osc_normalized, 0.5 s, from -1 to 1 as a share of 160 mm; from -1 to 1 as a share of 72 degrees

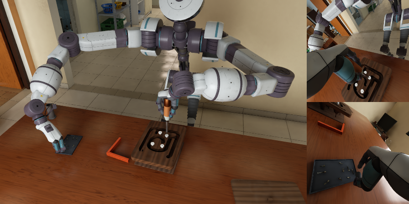R 766 -516 29, 0 0 -100, 51 86 0, 5, tips 24 40 133, 27 76 135, 8 55 92. L 590 35 249, 0 0 -100, 59 81 0, 24, tips 21 -37 153, 34 -81 154, 9 -83 154. Base. Camera 1540 242 971, -79 -23 -56, -27 96 -2

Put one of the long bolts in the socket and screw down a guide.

[0.000, 0.000, 0.000, 0.000, 0.000, 0.000, 0.91, 0.000, 0.000, 0.000, 0.000, 0.000, 0.000, 0.000, 0.000, 0.000, 0.000, -0.001, -0.033, 0.000, 0.000, 0.000, 0.84, 0.000, 0.000, 0.000, 0.000, 0.000, 0.000, 0.000, 0.000, 0.000, 0.000, 0.000, 0.000]
